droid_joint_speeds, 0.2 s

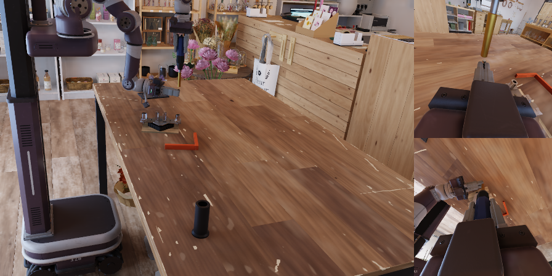R joints -15 35 18 81 0 46 -44, 504 -67 1082, 0 0 -100, 86 -50 0, 33. L joints -31 82 40 65 0 -91 0, 494 -67 885, 86 -51 -10, -51 -86 0, 3. Torso joints 848. Base. Camera -26 -1707 1426, 35 84 -40, 93 -36 7

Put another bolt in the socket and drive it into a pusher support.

[0.01, 0.01, 0.04, 0.03, 0.00, -0.08, -0.01, 0.76, 0.00, -0.01, 0.01, 0.01, 0.00, -0.01, 0.00, 1.00, 0.000, 0.000, 0.000, 0.00]
